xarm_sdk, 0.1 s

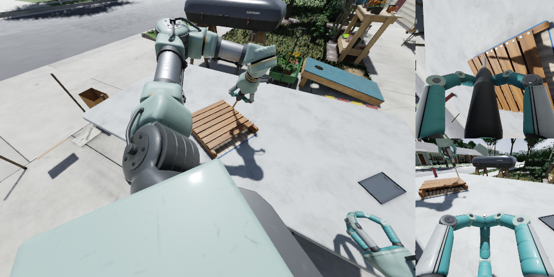R 504 -41 867, 34 93 -14, 79 -36 -50, 0, tips 0 -7 133, 7 4 133, -6 4 132. L 459 531 964, 16 47 -87, 22 -87 -43, 27, tips 0 21 132, 18 -14 133, -18 -10 132. Base. Head 64 50. Camera 59 71 1351, 28 57 -77, 90 -44 0
right.set_servo_cartesian([503.7, -40.6, 866.9, -105.7, -58.5, -6.5])
right.set_gripper_position(0)
right.move_thumb(0.0, -7.0, 133.2)
right.move_index(7.0, 4.0, 133.4)
right.move_middle(-6.1, 4.1, 131.5)
left.set_servo_cartesian([459.3, 531.0, 964.0, -153.5, -13.9, 7.2])
left.set_gripper_position(164)
left.move_thumb(0.0, 21.1, 132.4)
left.move_index(18.4, -14.0, 132.5)
left.move_middle(-18.2, -10.0, 132.0)
base.move(0.0, 0.0, 0.0)
head.move(64.0, 50.4)

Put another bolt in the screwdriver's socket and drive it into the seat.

right.set_servo_cartesian([503.6, -40.7, 867.0, -105.7, -58.6, -6.5])
right.move_thumb(0.0, -2.3, 130.0)
right.move_index(1.1, 0.9, 129.4)
right.move_middle(-2.7, 1.6, 129.0)
left.set_servo_cartesian([461.4, 536.0, 962.1, -153.5, -14.4, 7.1])
left.set_gripper_position(74)
left.move_thumb(1.0, 5.1, 120.4)
left.move_index(-1.6, 3.0, 114.5)
left.move_middle(-3.1, -1.2, 121.1)
base.move(0.1, 0.0, 0.0)
head.move(63.9, 50.4)
